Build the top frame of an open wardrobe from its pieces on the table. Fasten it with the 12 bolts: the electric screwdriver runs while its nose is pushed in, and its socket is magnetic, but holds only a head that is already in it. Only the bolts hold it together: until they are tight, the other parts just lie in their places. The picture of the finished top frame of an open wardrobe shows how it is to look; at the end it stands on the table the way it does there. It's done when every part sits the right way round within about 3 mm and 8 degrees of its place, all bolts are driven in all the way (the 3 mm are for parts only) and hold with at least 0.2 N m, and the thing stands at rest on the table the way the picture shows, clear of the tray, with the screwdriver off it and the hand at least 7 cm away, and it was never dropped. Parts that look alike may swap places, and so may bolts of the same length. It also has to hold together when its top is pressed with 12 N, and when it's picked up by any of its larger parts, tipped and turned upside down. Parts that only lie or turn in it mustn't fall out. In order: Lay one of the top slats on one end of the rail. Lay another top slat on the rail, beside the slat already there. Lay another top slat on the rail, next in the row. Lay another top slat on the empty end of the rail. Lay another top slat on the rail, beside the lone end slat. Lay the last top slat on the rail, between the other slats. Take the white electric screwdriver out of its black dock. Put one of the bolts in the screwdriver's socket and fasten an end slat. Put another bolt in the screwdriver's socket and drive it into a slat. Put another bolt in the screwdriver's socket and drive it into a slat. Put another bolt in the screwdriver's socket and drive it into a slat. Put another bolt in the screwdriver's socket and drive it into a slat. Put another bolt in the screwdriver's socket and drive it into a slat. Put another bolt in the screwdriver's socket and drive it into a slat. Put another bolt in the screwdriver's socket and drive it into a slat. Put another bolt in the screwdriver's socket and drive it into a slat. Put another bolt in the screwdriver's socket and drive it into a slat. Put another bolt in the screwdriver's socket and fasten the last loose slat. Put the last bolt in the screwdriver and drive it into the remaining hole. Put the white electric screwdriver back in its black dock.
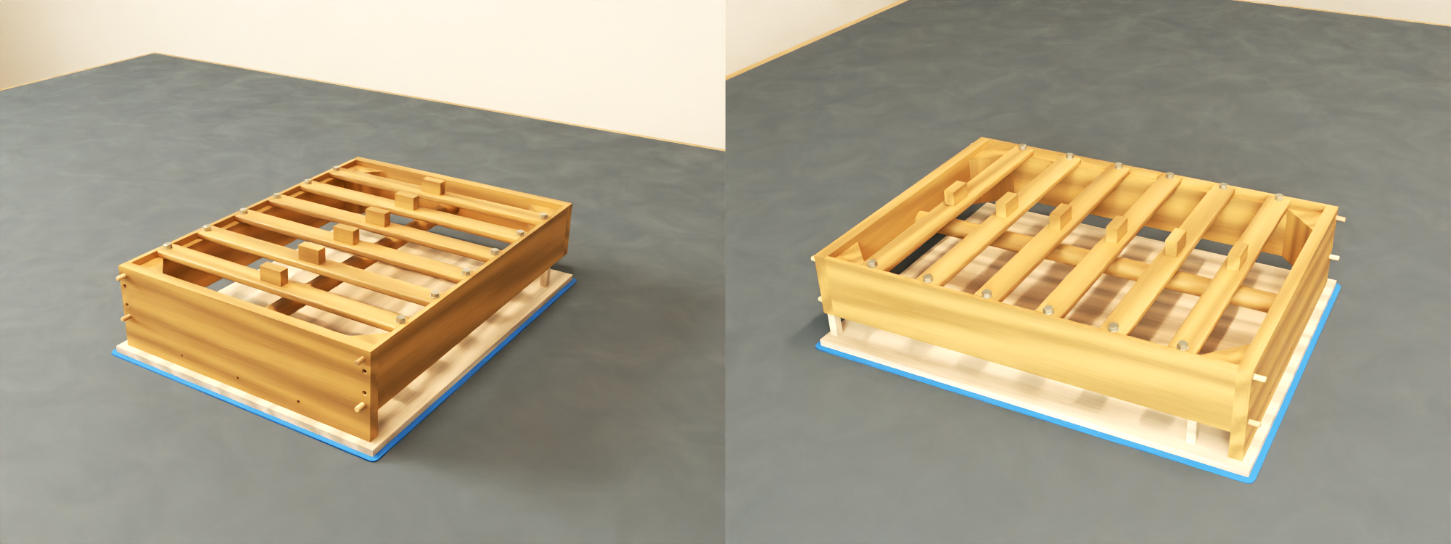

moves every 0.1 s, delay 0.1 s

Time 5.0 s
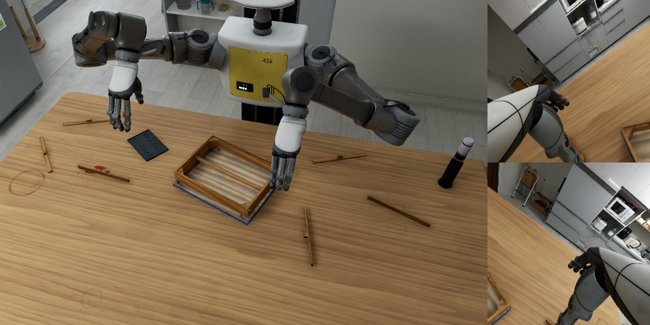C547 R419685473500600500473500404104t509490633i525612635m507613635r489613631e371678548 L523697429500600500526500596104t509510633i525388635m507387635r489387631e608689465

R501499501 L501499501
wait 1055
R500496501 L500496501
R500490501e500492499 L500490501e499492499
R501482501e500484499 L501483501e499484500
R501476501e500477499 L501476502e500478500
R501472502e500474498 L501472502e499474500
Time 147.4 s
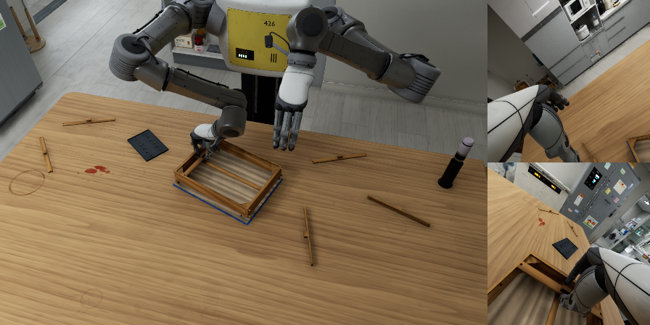C547 R464745490493600505420491559010t516532634i516570636m507546580r489543571e420652496 L524661429500600500526500596104t509510633i525388635m507387635r489387631e609651465

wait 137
R499497502
R499489502
R498479501t500499500
R494469500
R489464499i500501500
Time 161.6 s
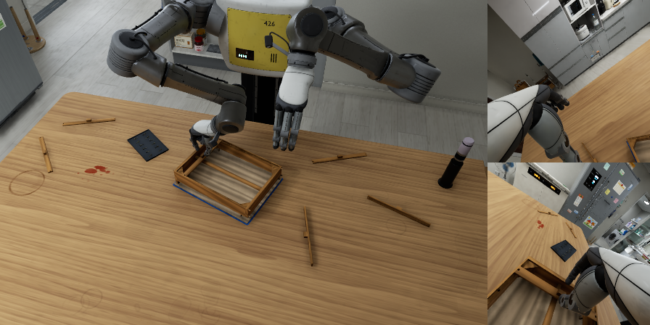C547 R463739490493600505420491559011t515531634i516570636m507547580r489543571e419649497 L524661429500600500526500596104t509510633i525388635m507387635r489387631e609651465

R485459498
R483459499e487470514
R485466499
R489475499500500501500
R495487500
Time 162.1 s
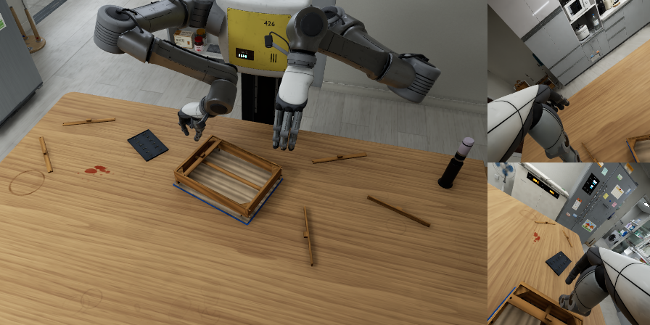C547 R456720489493600505420492559012t515531634i517571636m507547580r489543571e412635503 L524661429500600500526500596104t509510633i525388635m507387635r489387631e609651465

hold
hold
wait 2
R499499501
R500500501
R502501501499501499500
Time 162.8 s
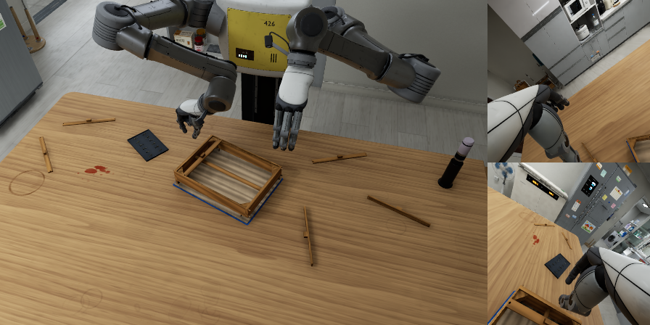C547 R455718488493600505420491559012t515531634i517571636m507547580r489543571e411633504 L524661429500600500526500596104t509510633i525388635m507387635r489387631e609651465

R505503500498502497500e496509499
R508504500498504495500e493515500
R510506500497506494500e491521500
R513508499496508493500e489525500
R514508498495510491500e487529501
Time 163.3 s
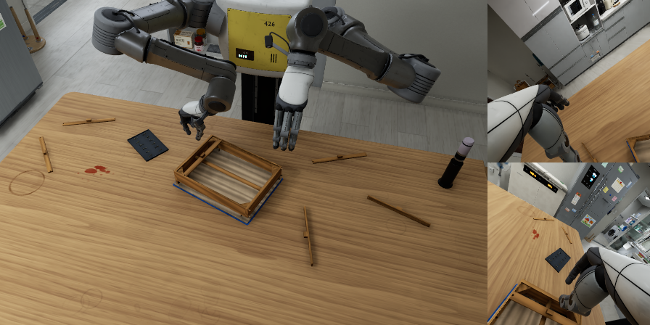C547 R459720488498600502423497564012t515531634i517571636m507547580r489543571e409638504 L524661429500600500526500596104t509510633i525388635m507387635r489387631e609651465

R516508498495512490500e485533503
R516508497495515488500e483538506
R515507495495518487500e481542509
R512506494495521487500e480545512
R510504493495524486500e480548516 Le499501499
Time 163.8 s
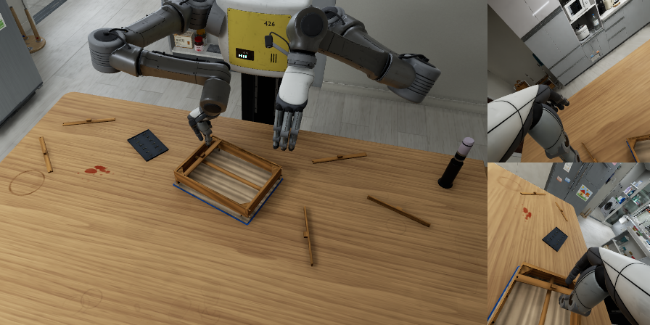C547 R467724485516598492441516579012t515531634i517571636m507547580r489543571e401655506 L524661429500600500526500596104t509510633i525388635m507387635r489387631e609651465

R506503492496527486500e479551520
R500501490497530486500e479551525
R493504490499533486500e479555530
R485502489500536486500e480553536
R475503490502539487500e481553542
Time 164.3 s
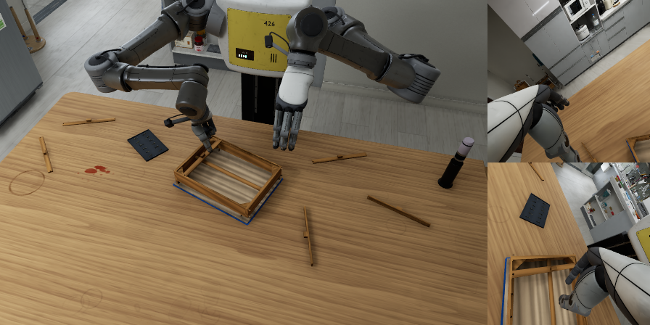C547 R470725479530592474492529595012t515531634i517571636m507547580r489543571e391679517 L524661429500600500526500596104t509510633i525388635m507387635r489387631e609651465

R466504491504541487500e482550547
R458506493505542488500e484548551
R449507497507544489500e487545555
R440509502509545490500e489541560
R434511509510545490500e491536563
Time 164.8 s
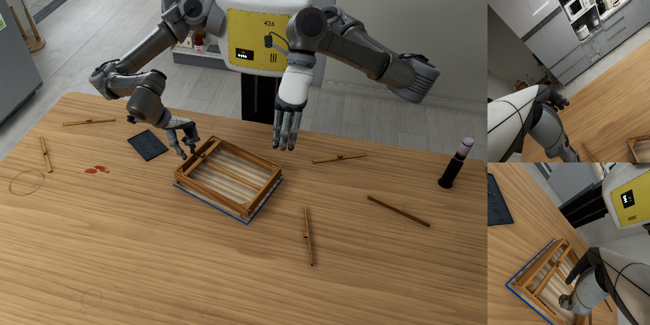C547 R451728474525588461563516576012t515531634i517571636m507547580r489543571e382704542 L523661429500600500526500596104t509510633i525388635m507387635r489387631e609651465

R428513516511546491500e493530566
R423513523512546492500e496525568
R421512531512545492500e498518568
R421511538512544493500e500513568
R423509545512543494500e502507566
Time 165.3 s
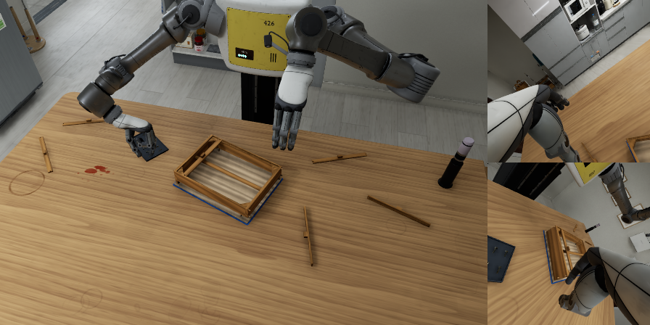C547 R413734483510593465599492506012t515531634i517571636m507547580r489543571e379718576 L523661429500600500526500596104t509510633i525388635m507387635r489387631e609651465

R427506551512541495500e504502563
R432503556512539495500
R437501559511536496500e506493557
R444497559510533496500
R450493558509531497500
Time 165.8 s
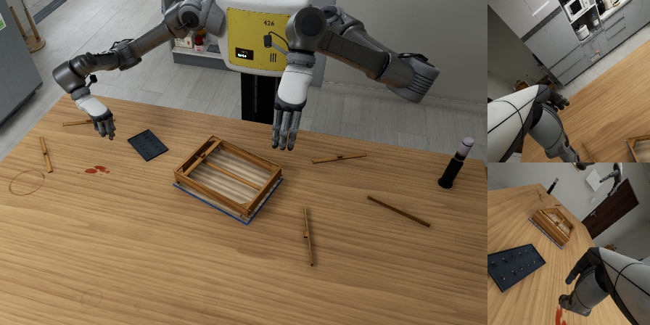C547 R375737510501598481577487438012t515531634i517571636m507547580r489543571e381719610 L523661429500600500526500596104t509510633i525388635m507387635r489387631e609651465

R455490555508529498500
R460488552507526499500e506482539
R466486548506523499500
R472485544506521499500e505481530
R477485538505518500500
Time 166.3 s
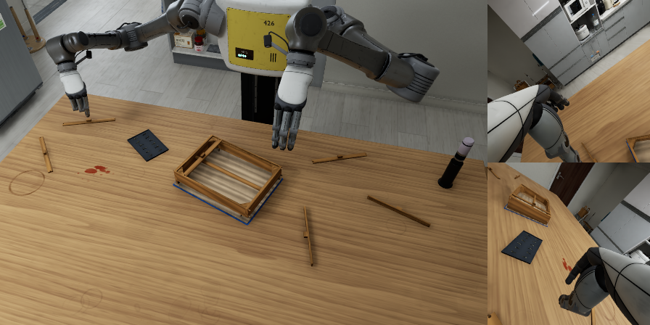C547 R352733539500600493537494407012t515531634i517571636m507547580r489543571e385712632 L523661429500600500526500596104t509510633i525388635m507387635r489387631e609651465

R481485532504515500500e504484521
R485487526502512501500
R489489520502509501500e503489513
R493492515502507500500
R496495508501504500500
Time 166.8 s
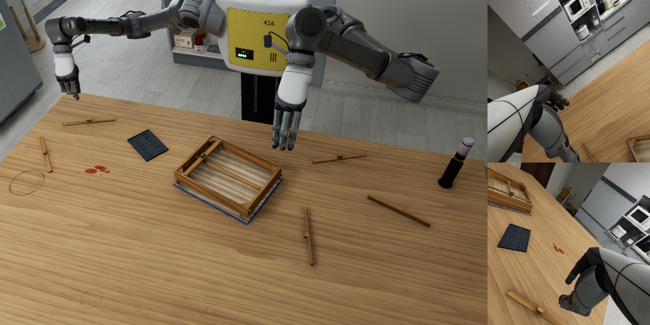C547 R342726555500600499512499401012t515531634i517571636m507547580r489543571e388705643 L523661429500600500526500596104t509510633i525388635m507387635r489387631e609651465

R499498503
R501499501
hold
hold
hold
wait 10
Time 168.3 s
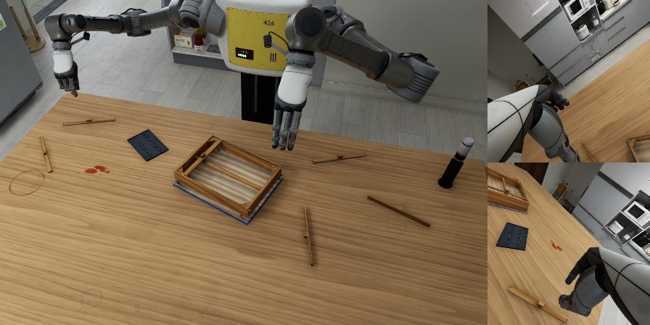C547 R341725557500600500509500400012t515531634i517571636m507547580r489543571e389704644 L523661429500600500526500596104t509510633i525388635m507387635r489387631e609651465

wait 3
R501505501
R501515501
R502527501
R502537501
R502543501
R502543500500500501500
